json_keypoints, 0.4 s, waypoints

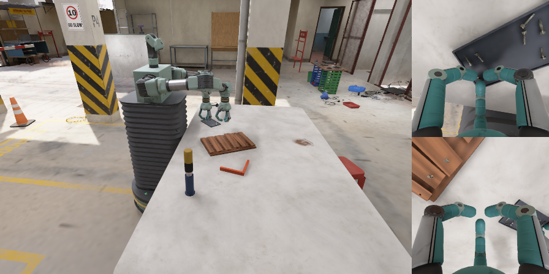R 511 3 79, 0 0 -100, -67 75 0, 18, tips 0 -17 132, 15 8 133, -15 8 133. L 357 163 17, 0 0 -100, 72 -69 0, 12, tips 0 14 133, 12 -7 133, -12 -7 133. Base. Camera 585 -1430 702, -13 88 -47, 99 14 0
{"right": {"points": [511.5, 3.3, 198.6, 523.7, -11.3, 78.6, 498.6, 16.8, 78.6], "thumb": [0.0, -16.8, 132.3], "index": [14.6, 8.4, 132.8], "middle": [-14.6, 8.2, 132.5]}, "left": {"points": [357.1, 163.5, 136.8, 368.6, 152.2, 16.8, 345.3, 174.3, 16.8], "thumb": [0.0, 14.0, 132.8], "index": [12.1, -7.4, 132.8], "middle": [-12.3, -6.8, 132.6]}, "base": [0.0, 0.0, 0.000]}

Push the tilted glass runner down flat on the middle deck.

{"right": {"points": [539.9, -74.1, 221.2, 558.6, -96.1, 101.2, 520.1, -52.8, 101.3], "thumb": [0.0, -28.2, 132.4], "index": [23.7, 14.3, 132.8], "middle": [-23.8, 13.6, 132.5]}, "left": {"points": [357.1, 163.1, 136.9, 368.6, 151.9, 16.9, 345.3, 174.1, 16.9], "thumb": [0.0, 14.2, 133.0], "index": [12.4, -7.6, 132.1], "middle": [-12.2, -6.6, 132.7]}, "base": [0.0, -0.1, 0.000]}
